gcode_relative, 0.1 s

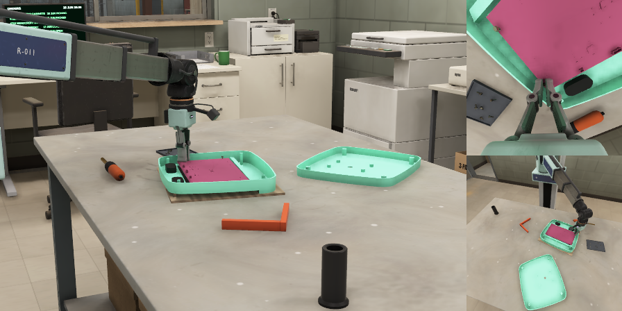R 662 454 43, 0 0 -100, -69 -72 0, 5. Base. Camera 56 -1239 473, 40 89 -23, 91 -41 -1

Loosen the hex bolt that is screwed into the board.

G91 G1 X0.0 Y0.0 Z0.0 A0.0 B0.0 C0.2 S0.0
